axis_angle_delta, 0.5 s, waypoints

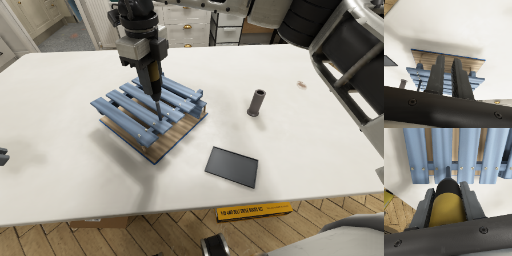R 484 -17 219, 0 0 -100, 77 -64 0, 36. L 374 302 185, 25 -43 -87, 86 51 0, 12. Base. Head -15 49. Camera 115 -20 460, 64 -17 -75, -26 -97 0

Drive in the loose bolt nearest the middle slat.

right position: 0.0 0.0 -0.6; rotation: 0.58 0.81 0.08 0.2; gripper: 2.0
left position: 0.0 0.0 0.0
base: 0.0 0.0 0.0
head: 0.1 0.0
